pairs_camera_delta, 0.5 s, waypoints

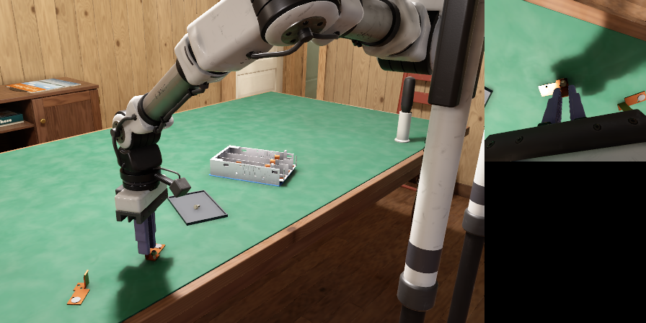R -176 153 827, 0 94 35, -26 34 -91, 13. Base. Camera 1224, 0 -94 -35

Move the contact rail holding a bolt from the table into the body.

position x=+6 y=-43 z=-1 grip=-4 | base forward=+0 left=+0 turn_left=+0.0
